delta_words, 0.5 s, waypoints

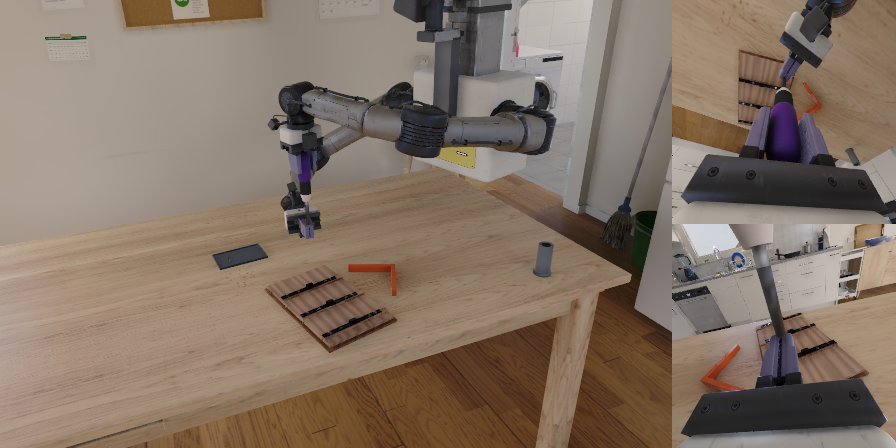R -103 629 1280, 27 0 -96, -96 1 -27, 1. L -104 441 1275, 0 100 1, 80 0 60, 34. Base. Camera 763, -2 43 90, 100 4 0

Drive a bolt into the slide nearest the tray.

R up 2 tipaway 0 close 1 L down 6 near 1 tipaway 0 close 33
